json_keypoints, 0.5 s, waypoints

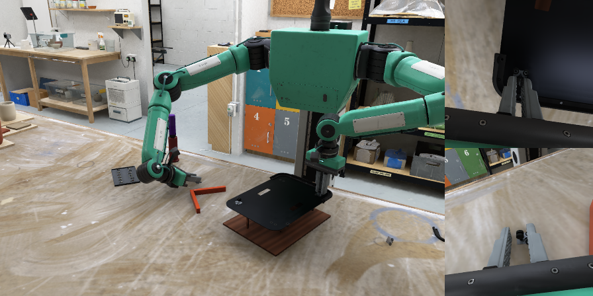R 464 -301 20, -86 31 -41, 34 94 0, 22. L 446 172 98, 0 0 -100, -27 -96 0, 8. Base. Camera 1474 408 650, -80 -47 -38, -51 86 1
{"right": {"points": [567.5, -338.4, 69.6, 457.4, -321.3, 20.3, 471.6, -281.6, 20.4]}, "left": {"points": [445.6, 171.6, 217.7, 442.1, 158.1, 97.7, 449.7, 185.2, 97.7]}, "base": [0.0, 0.0, 0.000]}

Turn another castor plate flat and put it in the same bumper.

{"right": {"points": [548.3, -351.4, 101.1, 450.7, -318.3, 35.6, 475.2, -279.2, 35.0]}, "left": {"points": [445.9, 171.5, 216.9, 442.4, 158.1, 96.9, 450.0, 185.2, 96.9]}}
